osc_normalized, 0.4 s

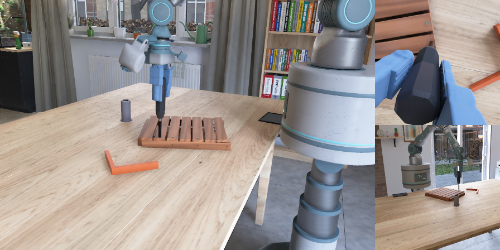R 526 280 176, 3 1 -100, 6 100 1, 29. Base. Camera 65 1122 405, 37 -87 -32, -92 -40 3

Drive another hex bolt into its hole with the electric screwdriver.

[-0.107, -0.114, 0.035, 0.191, -0.159, 0.006, 1.00, 0.000, 0.000, 0.000]
